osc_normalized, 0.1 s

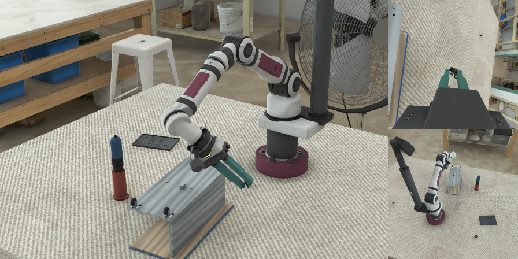R 398 117 164, -45 52 -73, -13 77 62, 19. Camera 1475 824 887, -71 -57 -41, -61 79 -3

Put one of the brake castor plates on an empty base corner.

[-0.026, -0.126, 0.029, -0.129, 0.097, -0.118, 1.00]
